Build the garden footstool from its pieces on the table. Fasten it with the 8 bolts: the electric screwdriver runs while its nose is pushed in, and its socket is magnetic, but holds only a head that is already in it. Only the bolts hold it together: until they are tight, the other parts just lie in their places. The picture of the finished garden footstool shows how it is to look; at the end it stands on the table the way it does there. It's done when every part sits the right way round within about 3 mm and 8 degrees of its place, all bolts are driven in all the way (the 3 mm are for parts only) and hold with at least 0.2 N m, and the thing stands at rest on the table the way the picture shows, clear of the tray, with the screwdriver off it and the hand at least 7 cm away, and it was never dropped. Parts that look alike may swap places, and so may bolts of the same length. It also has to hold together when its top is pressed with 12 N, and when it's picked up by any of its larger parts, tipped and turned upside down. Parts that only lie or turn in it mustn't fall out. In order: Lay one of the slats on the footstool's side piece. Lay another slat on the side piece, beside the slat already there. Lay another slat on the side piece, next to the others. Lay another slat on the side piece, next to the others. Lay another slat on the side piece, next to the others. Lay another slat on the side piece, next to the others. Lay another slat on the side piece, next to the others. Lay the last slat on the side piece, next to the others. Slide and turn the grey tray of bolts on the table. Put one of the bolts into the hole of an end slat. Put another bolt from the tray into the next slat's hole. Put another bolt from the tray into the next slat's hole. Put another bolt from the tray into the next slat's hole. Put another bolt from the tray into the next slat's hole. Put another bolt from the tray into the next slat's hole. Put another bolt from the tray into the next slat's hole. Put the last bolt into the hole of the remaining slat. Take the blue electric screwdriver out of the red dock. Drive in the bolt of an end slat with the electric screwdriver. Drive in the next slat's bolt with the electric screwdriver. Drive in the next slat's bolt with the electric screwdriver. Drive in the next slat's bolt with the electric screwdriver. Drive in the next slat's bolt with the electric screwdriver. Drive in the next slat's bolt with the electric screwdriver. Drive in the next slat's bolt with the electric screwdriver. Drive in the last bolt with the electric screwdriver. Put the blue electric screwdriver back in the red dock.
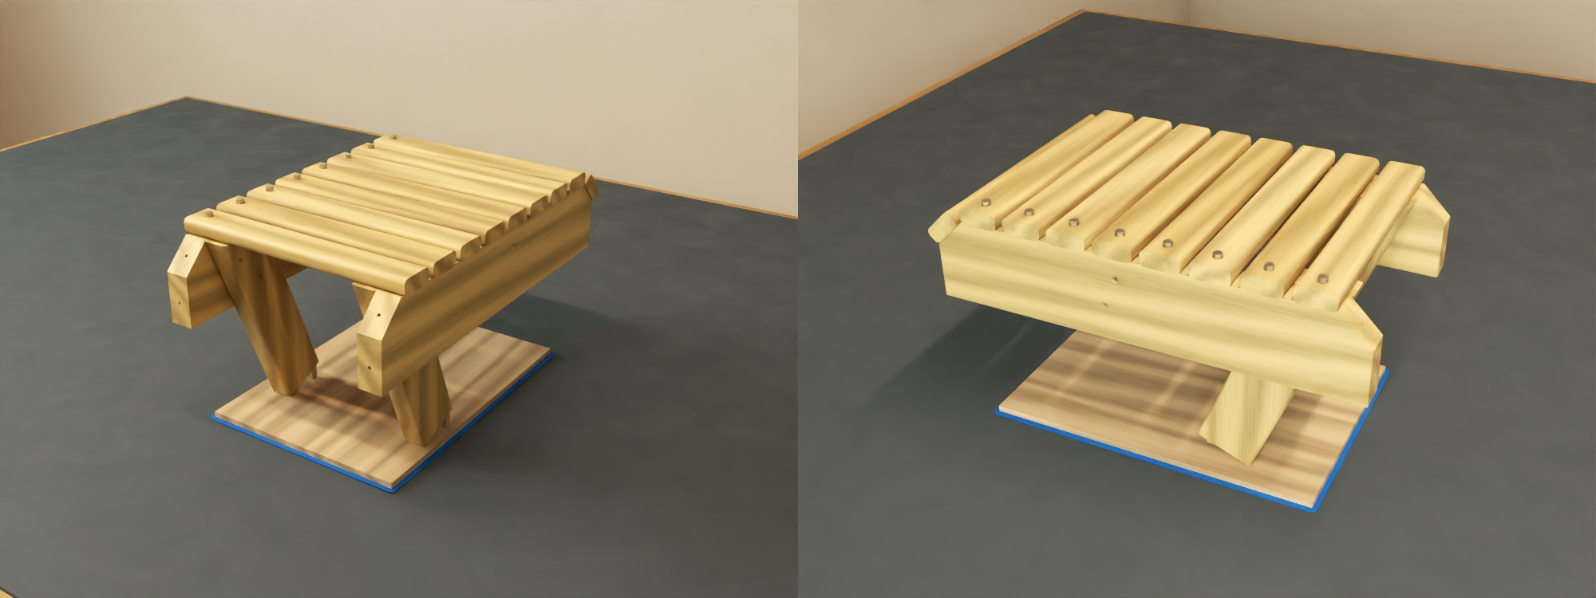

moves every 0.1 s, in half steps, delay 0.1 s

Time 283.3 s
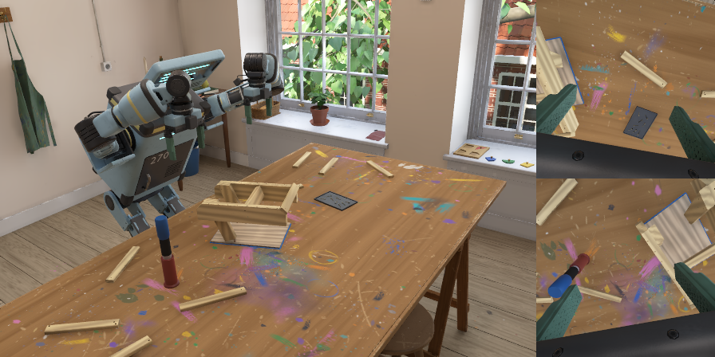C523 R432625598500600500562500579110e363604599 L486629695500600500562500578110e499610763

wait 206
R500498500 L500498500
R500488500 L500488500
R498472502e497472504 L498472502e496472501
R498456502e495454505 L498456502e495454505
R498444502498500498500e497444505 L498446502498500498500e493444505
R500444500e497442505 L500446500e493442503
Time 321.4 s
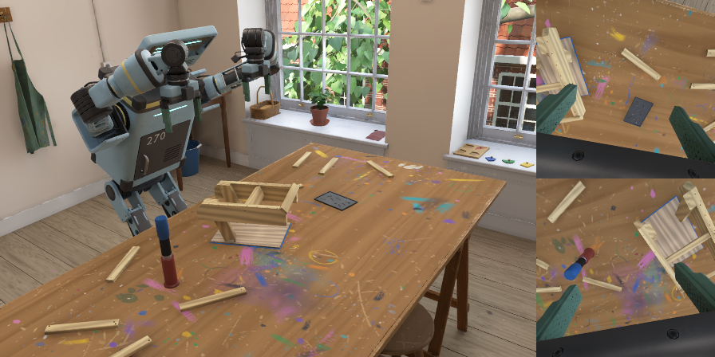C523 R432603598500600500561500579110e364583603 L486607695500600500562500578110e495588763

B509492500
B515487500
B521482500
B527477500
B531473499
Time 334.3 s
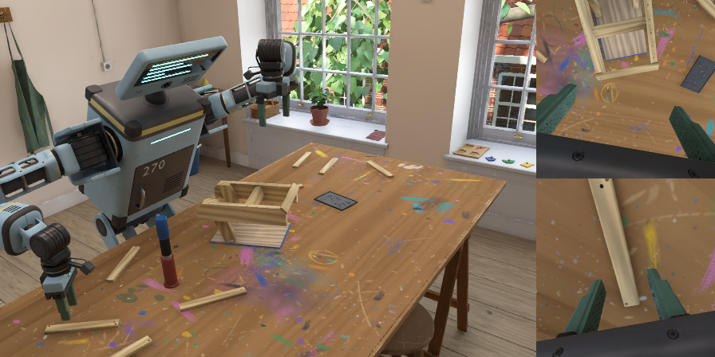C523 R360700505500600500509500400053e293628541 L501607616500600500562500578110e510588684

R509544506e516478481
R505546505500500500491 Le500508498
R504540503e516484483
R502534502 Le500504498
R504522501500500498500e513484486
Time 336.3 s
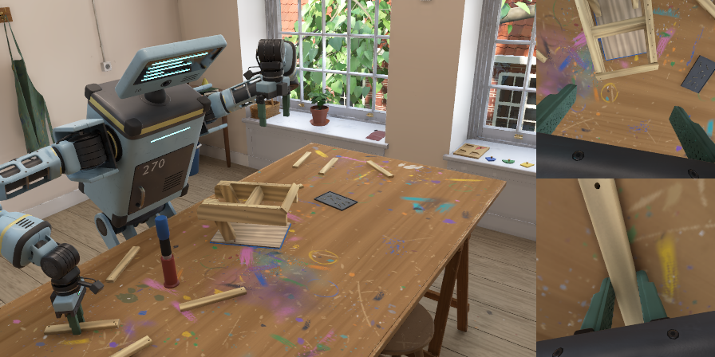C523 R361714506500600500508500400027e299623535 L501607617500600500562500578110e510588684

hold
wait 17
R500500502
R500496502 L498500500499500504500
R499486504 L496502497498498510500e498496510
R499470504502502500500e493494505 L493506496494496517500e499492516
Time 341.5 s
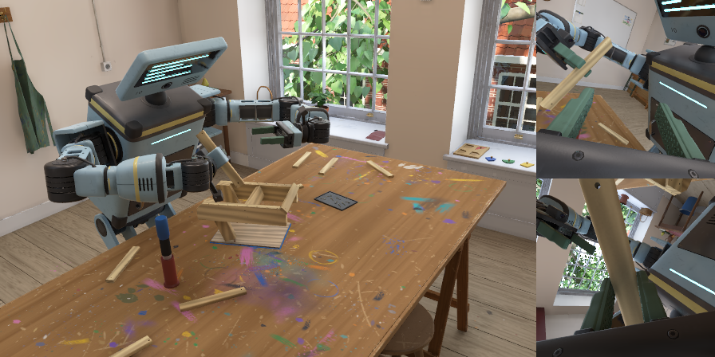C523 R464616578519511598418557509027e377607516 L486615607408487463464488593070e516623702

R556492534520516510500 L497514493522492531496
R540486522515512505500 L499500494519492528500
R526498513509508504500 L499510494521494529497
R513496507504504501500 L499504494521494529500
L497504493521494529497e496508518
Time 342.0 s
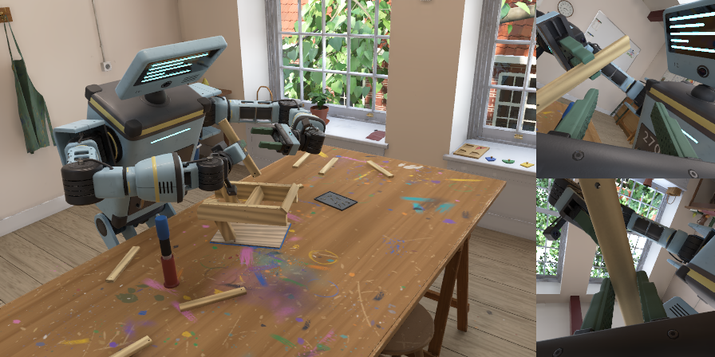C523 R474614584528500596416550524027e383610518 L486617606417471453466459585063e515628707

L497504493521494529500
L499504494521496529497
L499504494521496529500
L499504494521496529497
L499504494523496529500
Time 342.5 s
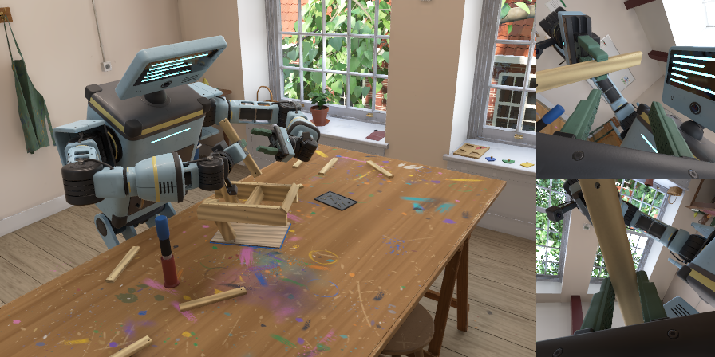C523 R474614584528500596417550524027e383610518 L485618604430459441479433571054e514630711

L500506492523496527497e497500516
L500506492521496527500
R500500500 L500506492521496527497
L500506492523498527500
L501506494523498527500
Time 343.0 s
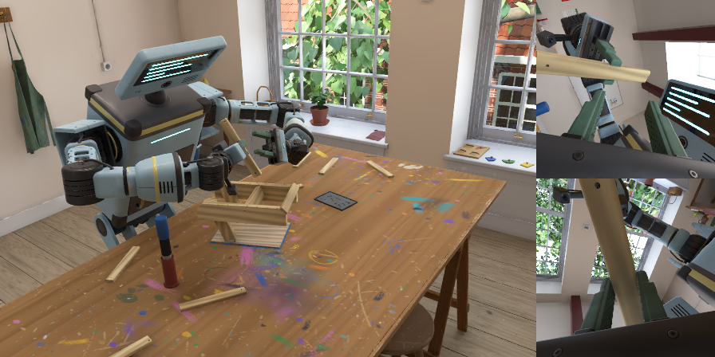C523 R474614584528500596417550524027e383610518 L485619601442457431496417556048e513631715

L501506494523498529500e497496516
L499506494523498527500
L500506492523498527500
L499506494523498527503
L499506494523500527500
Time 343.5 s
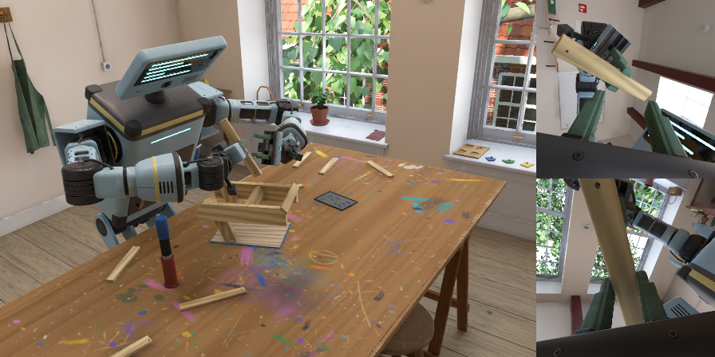C523 R474614584528500596417550524027e383610518 L485621600456460419521408533051e512631719

L500506492523500527495
L500506492523498525500
L499506494523500527500
L499506494523500527500e498488508
L500506492523500525500
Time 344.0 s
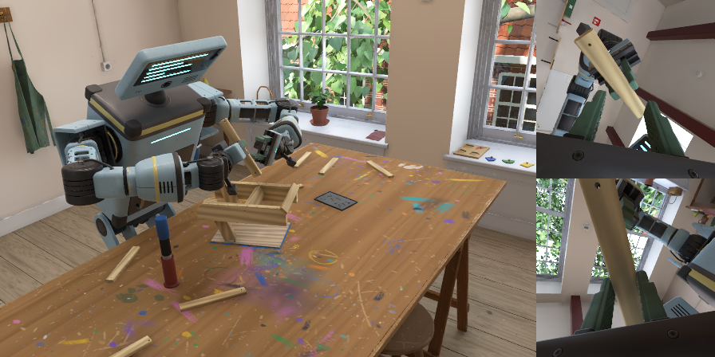C523 R474614584528500596417550524027e383610518 L485623598465468412543411515046e511630722

L500504492525500526500
L502506492525500527500
L499506494523500527500
L499506494523500525500
L497506493525502526500
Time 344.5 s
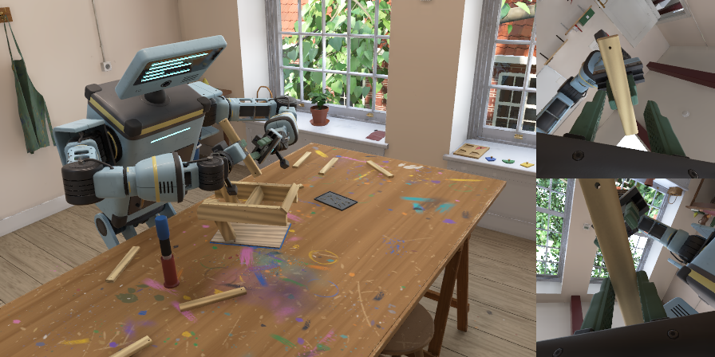C523 R474615584528500596417550524027e383610518 L484624596471482406564423495046e511628723

L498506491525502526500
L498506491523502525500
L498504491523502525500
L496504487520500522500
L494504480517500518500
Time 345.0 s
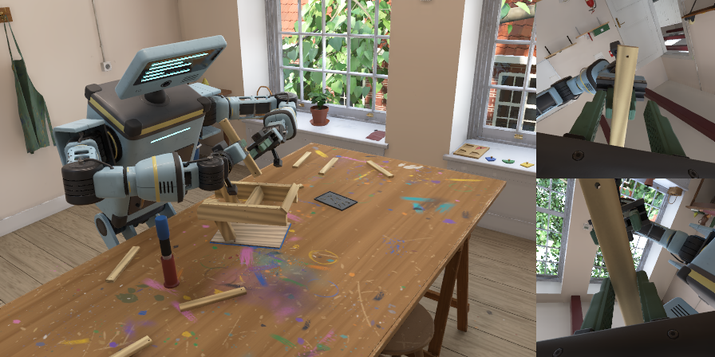C523 R474614584528501596417550524027e383610518 L483626592472497404581446478046e512625721

L491504476512502511500
L495498474505500505500e504542472
L498500481502500502500e498550477
L500502490
L499498496
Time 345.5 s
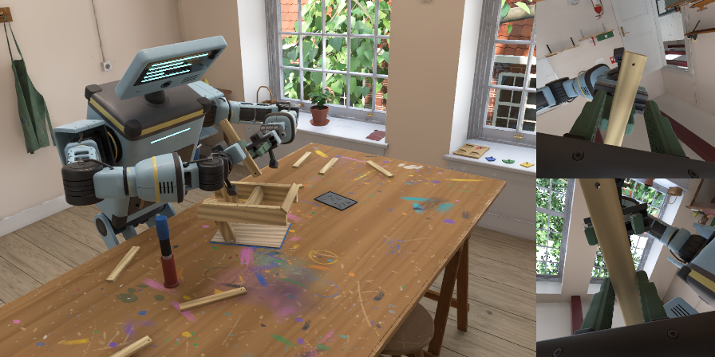C523 R474614584528501596417550524027e383610518 L482626587472500404583450475046e513633715

hold
hold
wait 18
L498500498
L497500493500500500503
L498500487
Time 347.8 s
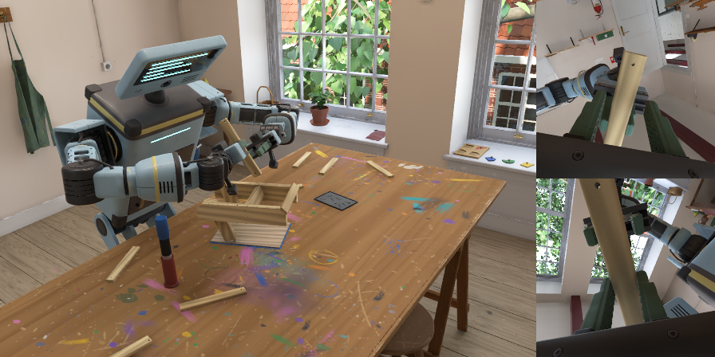C523 R474614584528501596417550524027e383610518 L482626586472500404583450475049e513635714

L497500483500500500494
L494500480
L492500478500500500496
L494500480
L495502485
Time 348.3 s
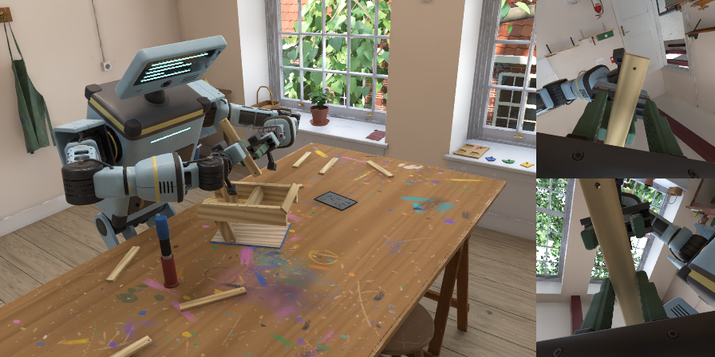C523 R474614584528501596417550524027e383610518 L480626582471500404583449475043e513640708

L498500489
L499500494
hold
hold
L500500500500500500460
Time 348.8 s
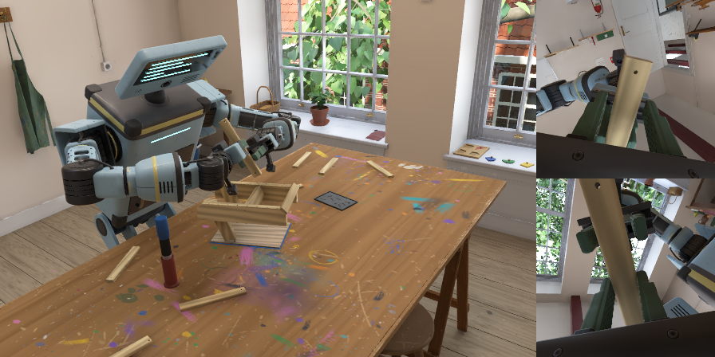C523 R474614584528500596417550524027e383610518 L480626580471500404583449475043e513641706

L500500500500500500460
L500500500500500500466
hold
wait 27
R500500500500500500523
hold
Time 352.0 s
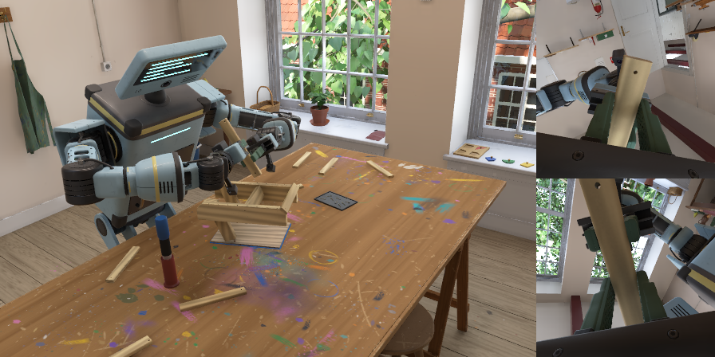C523 R474614584528500596417550524027e383610518 L480626580472500404583450475027e513641706

hold
hold
R498500498
R497500493 L503500507
R496500487 L505500513502500500500
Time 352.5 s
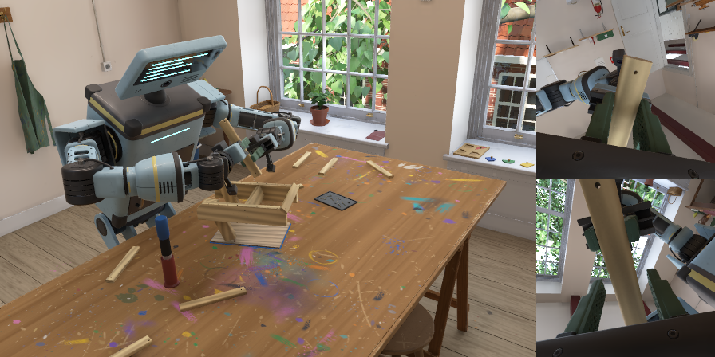C523 R474614583528500596417550524050e382610518 L480626580471500404583450475027e513640706

R492502478 L508502522508498500500
R487502473498498498500 L511506529514496501500
R483502472495494495500 L512508533520494500500
R479504473489488492500 L513510535527492499500
R474508476486482487500 L515512538533490500500
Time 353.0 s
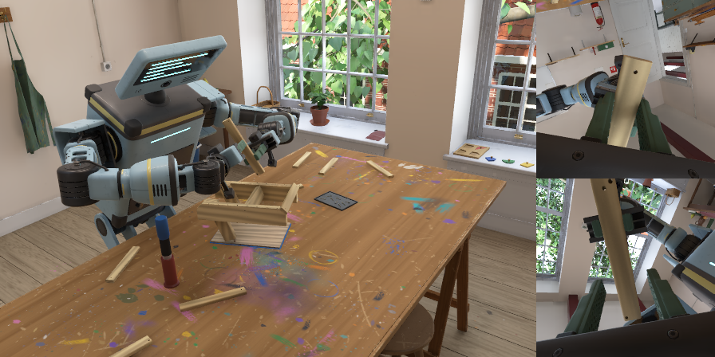C523 R470615576523503597418554518050e380610517 L483628588476515404584454472027e513634714

R469512482483480484500 L517516536535490501500
R461516482481478482500 L519518537535490501500
R456518477479476482500 L519520538535490501500
R453522472479476482500 L521524539533490500500e498466518
R449526467479476482500 L523526539533492500500
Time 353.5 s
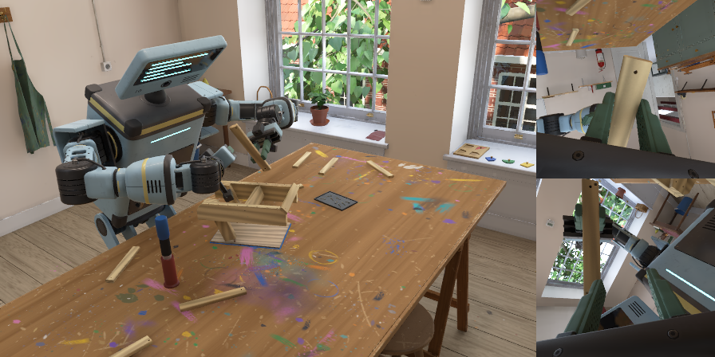C523 R459620570505519598427568490050e379609517 L488633599485545412587464467027e512625720

R447532461479474482500 L524526542535492501500
R446534456479474482500e484494497 L524526542535490501500
R444538452479476482500 L523528539535490501500
R441542449479476482500 L521530539535490499500
R436548444479476482500 L520534541535490499500
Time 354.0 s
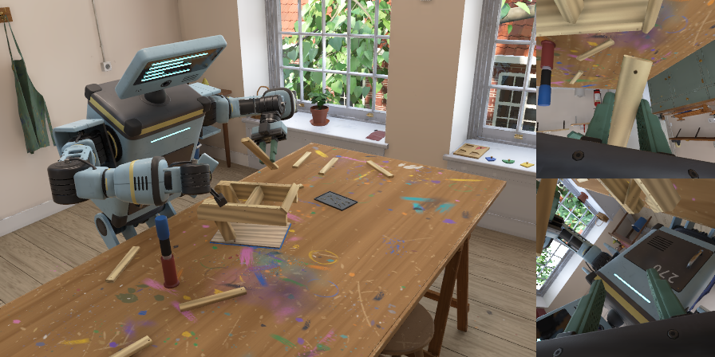C523 R445629559489537592444575464050e373609515 L494640609491569428590475465027e512620722

R437546440479474482500 L523532539533490500500
R439546439479474482500e469500494 L522532535533490500500
R442548435479476482500 L520532533535490501500e506490479
R440550433479476482500 L518532532535490501500
R439550430479474482500 L516530530535490499500
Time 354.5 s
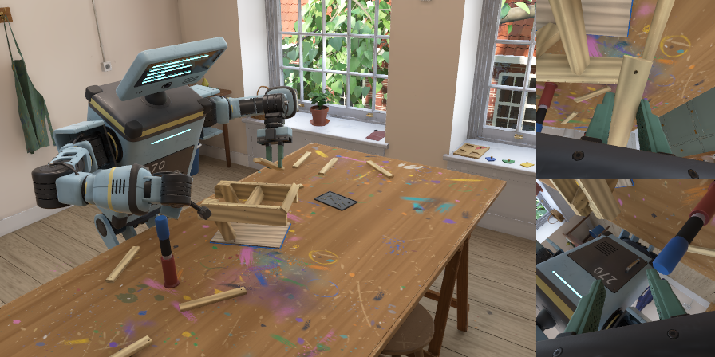C523 R426643540477559577472572437050e363609514 L501649620497590456594487468027e513617719

R442558431479476483500 L513542527535490501500
R449550430479476482500 L512536523533490498500
R445552430479476482500 L510536522535490499500
R447554428479476482500 L509534518533490500500
R451554427479476482500 L503536515529492500500
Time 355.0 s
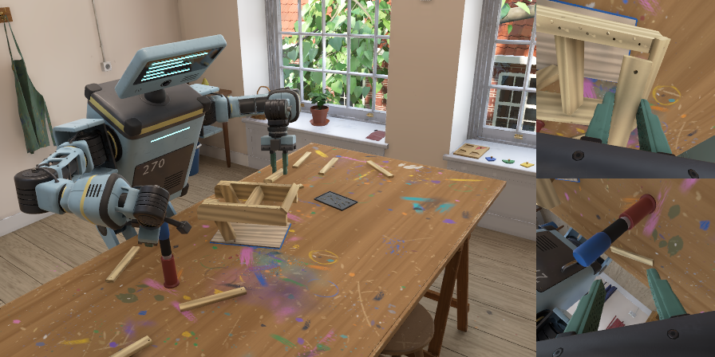C523 R412656522473575561498562422050e352613513 L504659626500599484596496474027e515617709

R455552430479476482500 L502538513522494500500
R457552430478476479500 L502536509516494501500
R461554429478476479500 L501530504510496500500
R465554432479476482500 L500522502
R469552432479476482500 L500514500
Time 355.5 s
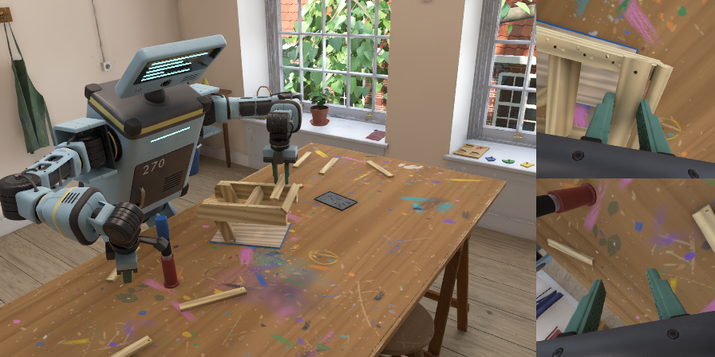C523 R400671502478590538527544414050e342617514 L504668628500600501598500479027e516620704

R475550434477476481500 L502506500
R480548437477476481500
R485546442479476482500
R493542445479476482500
R498542449479478482500
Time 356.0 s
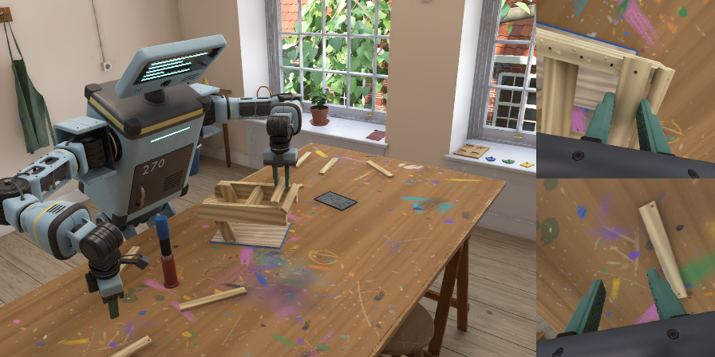C523 R394686484489599513555517418050e335620515 L504670628500600501598500479027e516620704

R503540456481480482500e487502504
R503536466486484487500
R503528476489488492500
R500522488493494494500
R501512496496498497500
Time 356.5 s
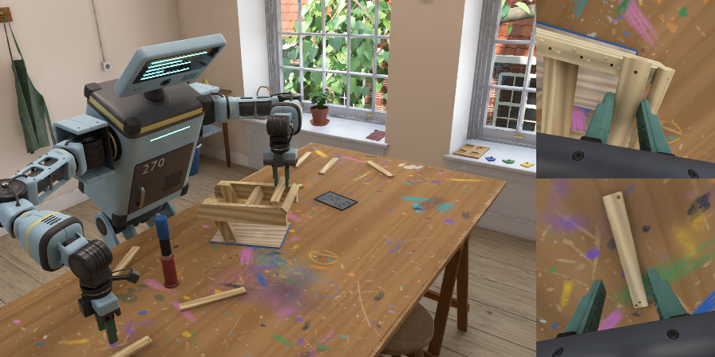C523 R395695475499600501566501425050e332621516 L504670628500600501598500479027e516620704

R500506500
hold
R500500500
hold
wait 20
L499502496
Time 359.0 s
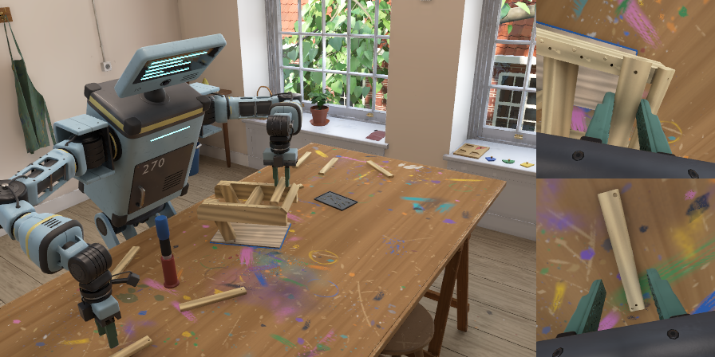C523 R395696475500600500566500425050e332621516 L504670628500600501598500479027e516620704

L497506493
L497508493498500500500
L499510494
L501508496
L500506498
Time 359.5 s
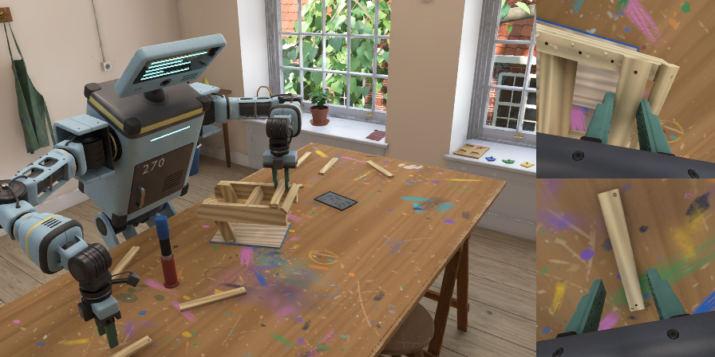C523 R395696475500600500566500425050e332621516 L504672627500600500598500479027e516621703

L500504500
L500504500500500500514
L500502500500500500504
hold
hold
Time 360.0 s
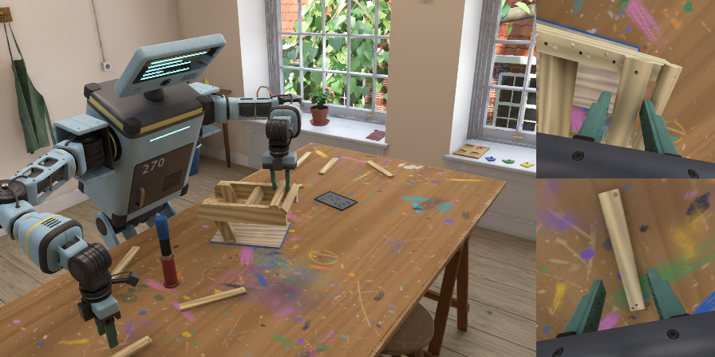C523 R395696475500600500566500425050e332621516 L504672626500600500598500479031e516621703

L502500500500500498500
L500498502498502491500
L498496500495502483500
L500494500495502476500
L500494500495504474504
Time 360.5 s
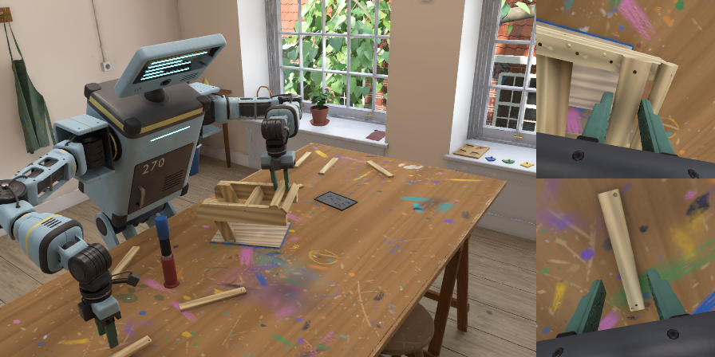C523 R395696475500600500566500425050e332621516 L504672627512599497597488477031e516621703

L502494500495504476500
L502494498496504481500
L504498499
L506500499
L508500500
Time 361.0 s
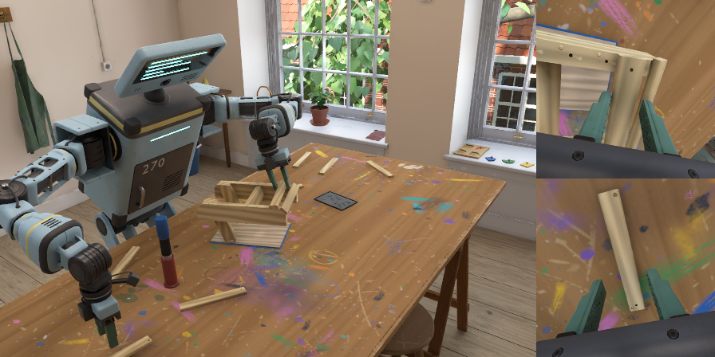C523 R395696475500600500566500425050e332621516 L505671626525597494593474475035e516620703

L506500499
L504500499
L504500499
L504498499
L504498499
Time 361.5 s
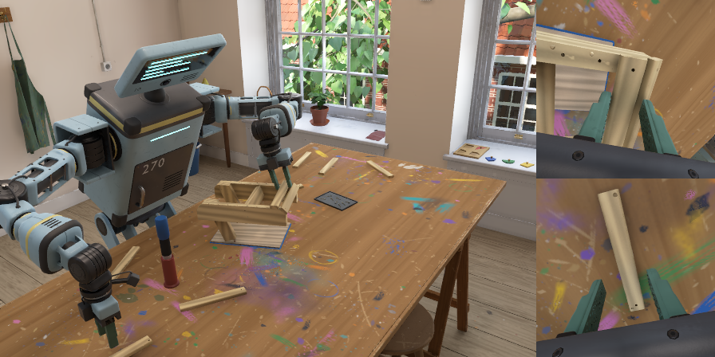C523 R395696475500600500566500425050e332621516 L506670626525597494593474475035e516620703

hold
hold
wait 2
L498502500
L494500501
L494496501
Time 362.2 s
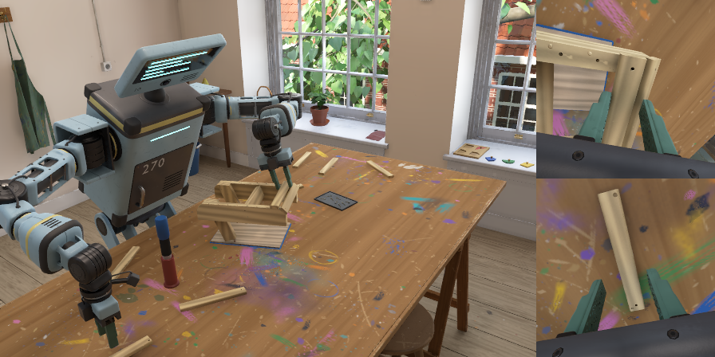C523 R395696475500600500566500425050e332621516 L506671626525597494594474476035e516620703

L496494501
L498496502
hold
hold
hold
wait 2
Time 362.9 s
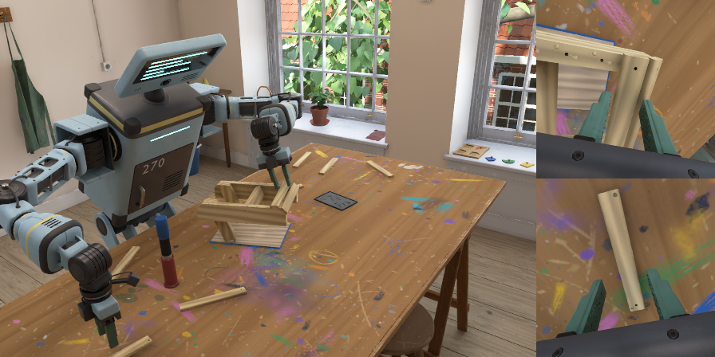C523 R395696475500600500566500425050e332621516 L505670626525597494593474475035e516620703

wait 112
R502504500
R504510503500500500503
R505522505
R507532506500500500493
R507540506
R505544505
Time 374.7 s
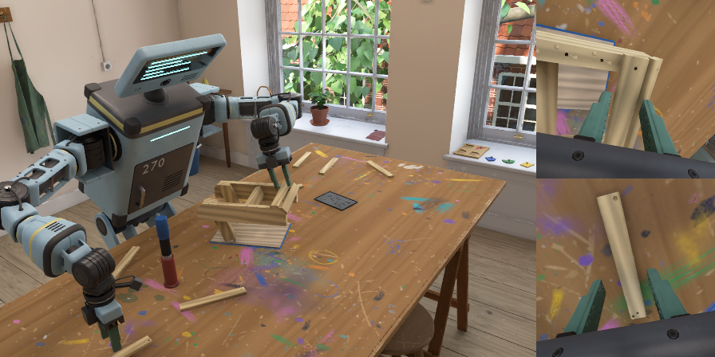C523 R396703476500600500566500425046e335623516 L505670626525597494593474475035e516620703

R504542503
R504536503500498498497
R502530502
R502522502500500500500
R502514500
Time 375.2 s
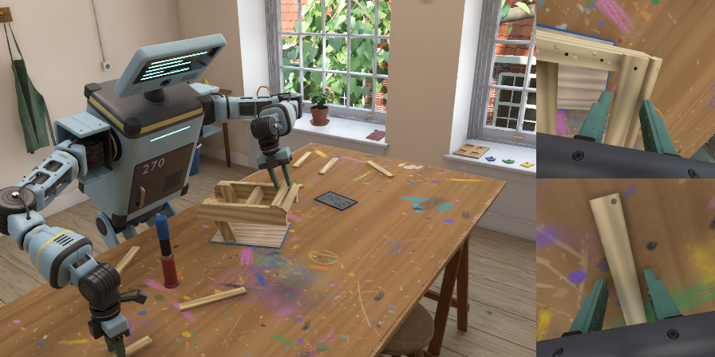C523 R397712477500600501567500426043e337627515 L505670626525597494593474475035e516620703

R500508500
R498504500
R498502500500500500460
R500500500500500500460
R500500500500500500460
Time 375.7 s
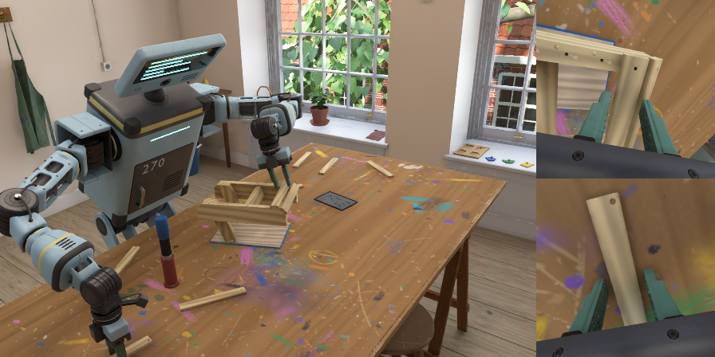C523 R397713477500600500567500426028e338627515 L505670626525597494593474475035e516620703

R500500500500500500490
R500500500500500500490
R500500500500500500490
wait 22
R500496500 L500496500
R500490500 L500492500
R500482500 L498484498498500502500
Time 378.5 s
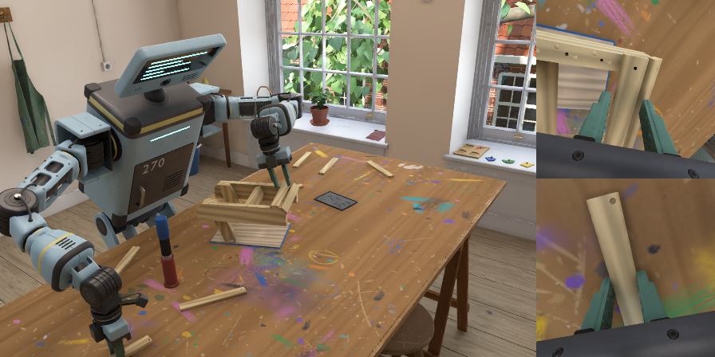C523 R397712477500600500567500426027e337627515 L505669626525597494594474475035e516619703

R500472502502500498500 L496476497495500503500
R503458505509502496500 L495470497493500507500
R508444510516504493500 L493468494489502514500
R511434516520504490500 L492468490484502519500e496490528
R515430527525504487500 L489470485479502522500
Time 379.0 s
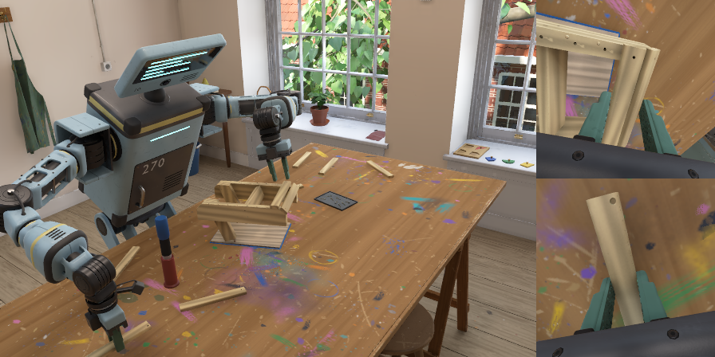C523 R398700479506599511565504424027e334624516 L504661625515598485596482477035e516617707

R521428537530506484500 L483472482476502526505
R528430542532506484500 L480476480476502526500
R535428548530506484500 L478478475476502526500
R542430555529506486500e500484500 L477478471476502526500
R547432562530504484500 L473478470476502526500
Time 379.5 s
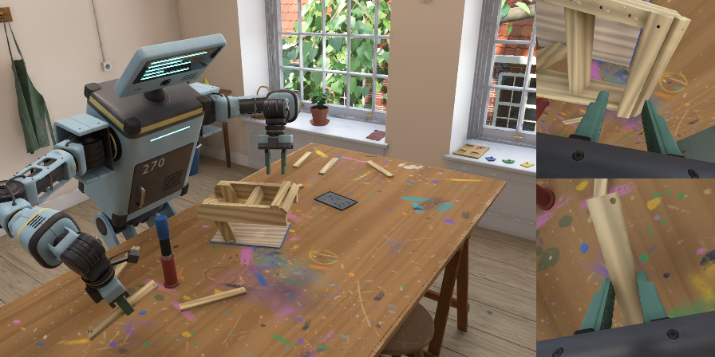C523 R408678494523589539562517424027e332620516 L497653618489591461597502477040e514619714

R550436567530504484500 L472478468474502525500
R549442571529506486500 L470482467476502526500
R553442572529506486500 L468482465476502526504
R557444573530506484500 L467482461476502526500
R557446573527506485500 L469484461476502526500
